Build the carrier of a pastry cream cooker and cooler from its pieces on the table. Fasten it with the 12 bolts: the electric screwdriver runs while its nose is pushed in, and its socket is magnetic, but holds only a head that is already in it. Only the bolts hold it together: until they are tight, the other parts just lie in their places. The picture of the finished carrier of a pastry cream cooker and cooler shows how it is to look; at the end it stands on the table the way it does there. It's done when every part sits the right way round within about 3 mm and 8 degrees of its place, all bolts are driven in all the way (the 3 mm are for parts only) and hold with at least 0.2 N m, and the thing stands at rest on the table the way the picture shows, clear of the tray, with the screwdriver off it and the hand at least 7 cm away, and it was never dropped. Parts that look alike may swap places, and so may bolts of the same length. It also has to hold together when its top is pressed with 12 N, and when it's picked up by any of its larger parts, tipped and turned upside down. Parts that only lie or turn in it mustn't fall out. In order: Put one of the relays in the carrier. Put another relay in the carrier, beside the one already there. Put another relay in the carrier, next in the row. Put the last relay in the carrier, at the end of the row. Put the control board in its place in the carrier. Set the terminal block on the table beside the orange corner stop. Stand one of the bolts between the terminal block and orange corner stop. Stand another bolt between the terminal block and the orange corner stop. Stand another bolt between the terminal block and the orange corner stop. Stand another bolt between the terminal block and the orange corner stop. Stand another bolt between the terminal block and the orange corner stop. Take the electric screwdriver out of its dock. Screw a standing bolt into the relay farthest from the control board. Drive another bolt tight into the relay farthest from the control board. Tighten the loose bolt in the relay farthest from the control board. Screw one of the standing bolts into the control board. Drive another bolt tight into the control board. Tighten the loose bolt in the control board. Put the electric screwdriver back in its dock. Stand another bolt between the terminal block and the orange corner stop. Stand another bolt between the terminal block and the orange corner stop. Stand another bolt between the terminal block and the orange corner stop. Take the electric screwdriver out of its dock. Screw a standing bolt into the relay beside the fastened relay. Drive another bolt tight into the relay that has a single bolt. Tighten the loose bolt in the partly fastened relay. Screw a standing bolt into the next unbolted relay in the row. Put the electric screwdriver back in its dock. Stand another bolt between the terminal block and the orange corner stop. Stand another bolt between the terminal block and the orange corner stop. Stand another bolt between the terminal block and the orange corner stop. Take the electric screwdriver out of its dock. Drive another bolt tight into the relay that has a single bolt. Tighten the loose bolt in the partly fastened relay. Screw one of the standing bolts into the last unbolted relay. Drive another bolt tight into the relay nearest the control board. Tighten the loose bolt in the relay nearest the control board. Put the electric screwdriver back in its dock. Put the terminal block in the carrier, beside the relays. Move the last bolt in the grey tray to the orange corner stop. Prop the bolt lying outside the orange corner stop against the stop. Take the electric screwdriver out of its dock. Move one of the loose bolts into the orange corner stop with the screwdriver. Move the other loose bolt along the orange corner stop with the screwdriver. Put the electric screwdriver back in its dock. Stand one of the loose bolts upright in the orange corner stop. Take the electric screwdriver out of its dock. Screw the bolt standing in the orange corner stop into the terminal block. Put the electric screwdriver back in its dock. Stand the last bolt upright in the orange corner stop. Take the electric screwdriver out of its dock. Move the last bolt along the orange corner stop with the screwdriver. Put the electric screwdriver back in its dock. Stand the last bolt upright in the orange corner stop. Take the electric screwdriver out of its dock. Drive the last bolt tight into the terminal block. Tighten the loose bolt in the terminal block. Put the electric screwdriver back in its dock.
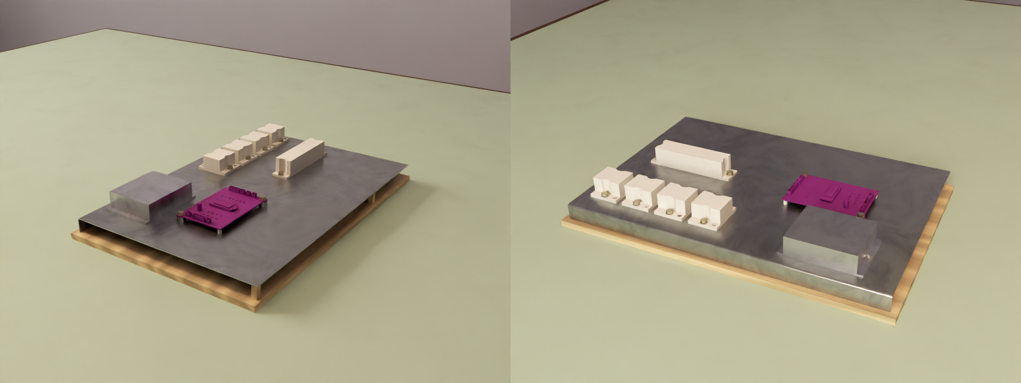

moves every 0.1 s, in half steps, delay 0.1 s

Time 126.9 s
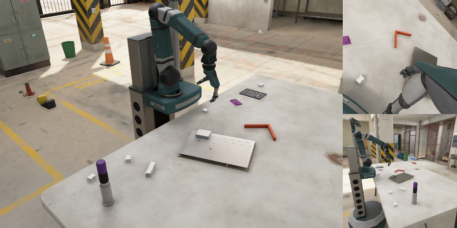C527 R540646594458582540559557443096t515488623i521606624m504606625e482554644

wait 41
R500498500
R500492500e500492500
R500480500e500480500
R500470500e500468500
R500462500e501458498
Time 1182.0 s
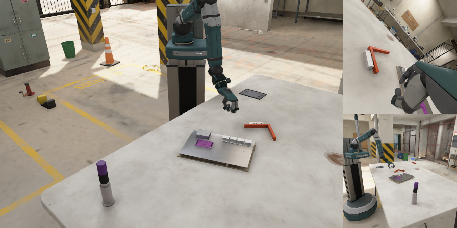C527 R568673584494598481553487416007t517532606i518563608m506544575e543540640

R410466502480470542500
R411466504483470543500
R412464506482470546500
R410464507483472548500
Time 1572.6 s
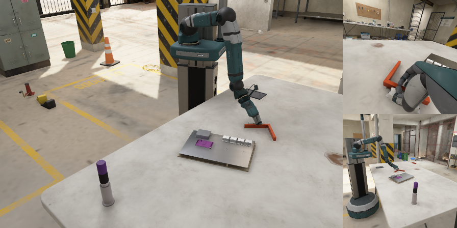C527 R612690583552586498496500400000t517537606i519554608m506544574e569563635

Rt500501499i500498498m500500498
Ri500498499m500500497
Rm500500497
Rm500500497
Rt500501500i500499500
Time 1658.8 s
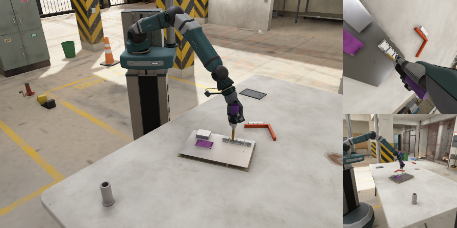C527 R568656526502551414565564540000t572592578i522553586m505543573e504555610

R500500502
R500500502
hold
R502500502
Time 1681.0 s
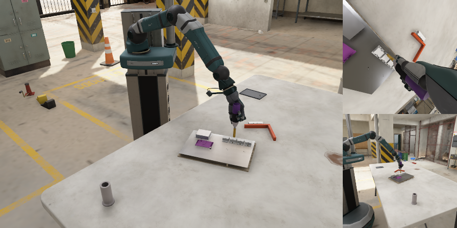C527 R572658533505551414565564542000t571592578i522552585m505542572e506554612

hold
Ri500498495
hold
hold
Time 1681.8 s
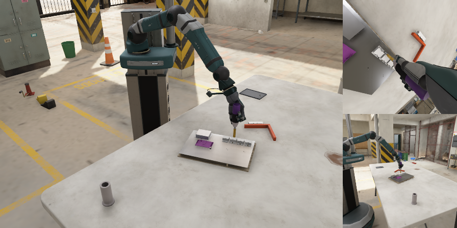C527 R572659533505551414565564542000t571592578i522551585m505542572e506554612

hold
hold
hold
hold
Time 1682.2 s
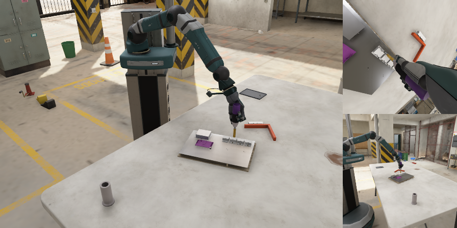C527 R572659533505551414565564542000t571592578i522551585m505542572e506554612

hold
hold
hold
hold
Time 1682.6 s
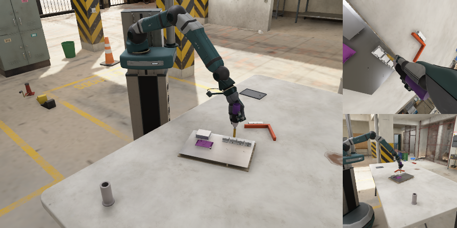C527 R572659533505551414565564542000t571592578i522551585m505542572e506554612

hold
R498508498
R498510500
R498510500
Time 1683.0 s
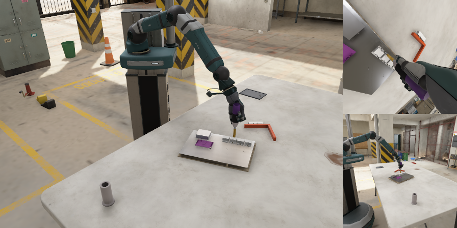C527 R572659533505551414565564542000t572592578i522551585m505542572e506554612

hold
Ri500498494
hold
hold
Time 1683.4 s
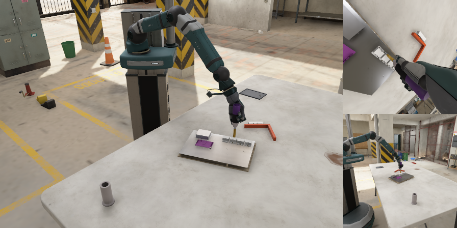C527 R572659533505552414565564542000t572592578i522551585m505542572e506555612

hold
hold
hold
hold
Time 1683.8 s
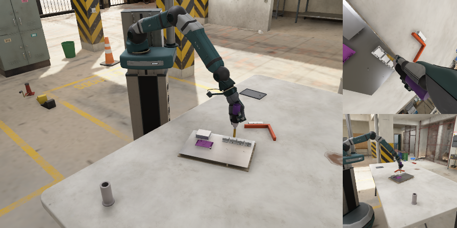C527 R572659533505552414565564542000t572592578i522551585m505542572e506555612

hold
hold
hold
hold
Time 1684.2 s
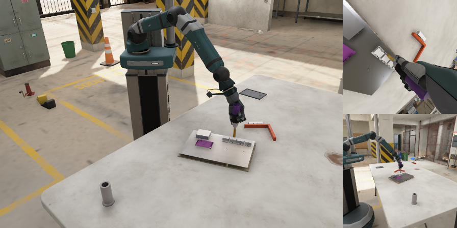C527 R572659533505551414564564542000t572592578i522551585m504542572e506555612

hold
Ri500498494
hold
hold
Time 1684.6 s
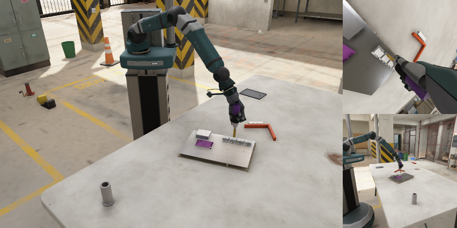C527 R572659533505551414565564542000t572592578i522551585m505542572e506555612

hold
hold
hold
hold
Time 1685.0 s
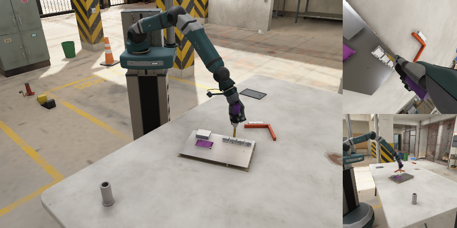C527 R572659533505551414565564542000t572592578i522551585m505542572e506555612

hold
hold
hold
R498502500
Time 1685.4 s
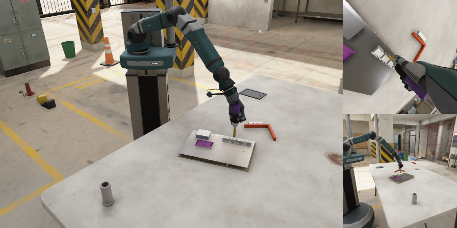C527 R572659533505551414565564542000t572592578i522551585m505542572e506555612

R500496504
R500488504
R500480504
R500472504
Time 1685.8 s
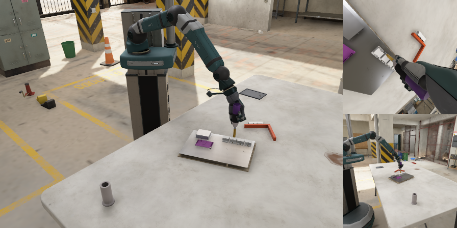C527 R572659533505551414564564542000t572592578i522551585m505542572e506554613

R500472506
R500478502
R502482502
R500486502
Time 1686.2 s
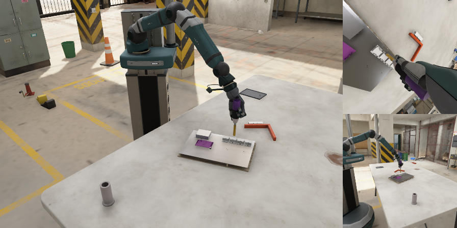C527 R572653534505551414565564542000t572592578i522551585m505542572e505550614

R502492502
hold
hold
hold
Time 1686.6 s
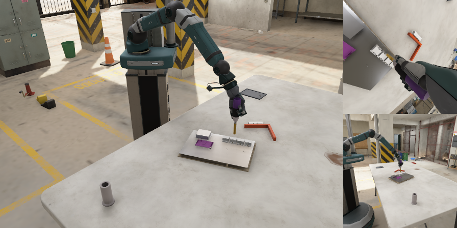C527 R572652534505551414565564542000t572592578i522551585m505542572e505549614

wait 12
R502498502
R518494496500498500500
R542490487
R560488481502498500500
R568486480502496498500
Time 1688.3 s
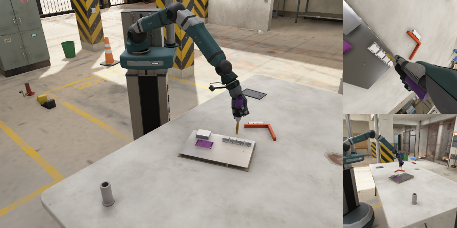C527 R578650531506551414564564543000t572592578i522551585m505542572e507555613

R556486485
R540488489
R522492495
hold
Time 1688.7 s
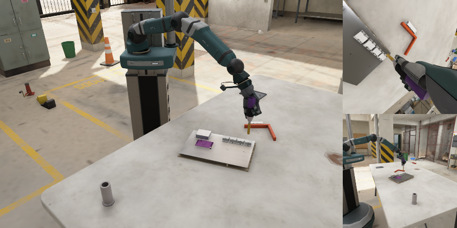C527 R589648528508552415564563544000t572592578i522551585m505542572e511563613

hold
R502496504500498500500
hold
hold
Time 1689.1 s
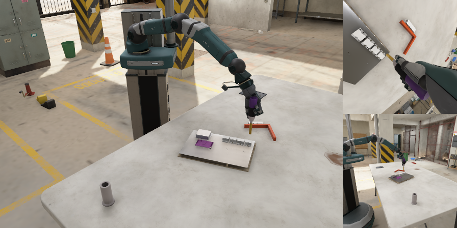C527 R590648528509551415564563544000t572592578i522551585m505542572e511563613

hold
hold
B498500501
R506498508 B489500507
R519498521502496500500 B474500517
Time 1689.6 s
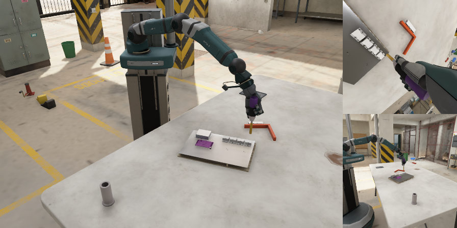C527 R593649532511552415563563546000t572592578i522551585m505542572e512563616

R532494537500494500500 B460500521
R524494534 B452500523
R516496522500496500500 B451500525
R511500511 B457500522
